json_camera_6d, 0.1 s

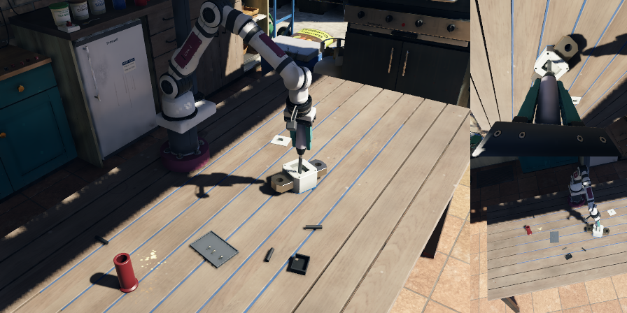R 197 -37 1302, 16 67 72, -89 -22 40, 33. Camera 860, -4 -83 -56
{"arm": {"position": [0.197, -0.037, 1.302], "rotation": [-0.425, 0.707, -0.565, -0.892, -0.220, 0.396], "gripper": 0.033}}

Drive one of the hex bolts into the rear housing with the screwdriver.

{"arm": {"position": [0.197, -0.033, 1.304], "rotation": [-0.423, 0.709, -0.564, -0.892, -0.215, 0.398], "gripper": 0.000}}
